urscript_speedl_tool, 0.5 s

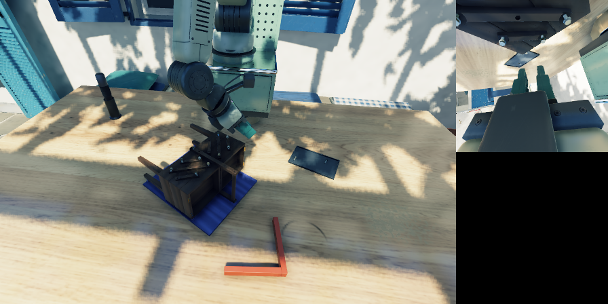R 58 345 485, 59 75 29, -37 -6 93, 19. Camera 502, 1 66 75, 100 -1 0

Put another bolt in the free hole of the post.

speedl(in_tool([-0.081, -0.028, 0.184, -0.32, 0.71, -0.46]), a=5)
rq_move(195)
